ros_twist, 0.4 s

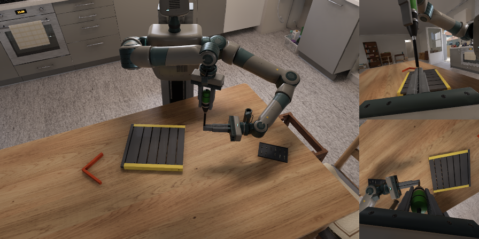R 552 163 322, 0 0 -100, -34 -94 0, 37. L 549 170 172, 0 -100 2, -100 0 2, 2. Base. Camera 1431 92 1114, -70 -4 -71, -4 100 -2

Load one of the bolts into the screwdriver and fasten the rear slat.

right_twist: {linear: {x: 0.000, y: 0.000, z: 0.000}, angular: {x: 0.00, y: 0.00, z: 0.00}}
right_gripper: {position: 0.027}
left_twist: {linear: {x: 0.000, y: 0.002, z: -0.001}, angular: {x: 0.00, y: 0.00, z: 0.00}}
left_gripper: {position: 0.000}
cmd_vel: {linear: {x: 0.000, y: 0.000}, angular: {z: 0.000}}
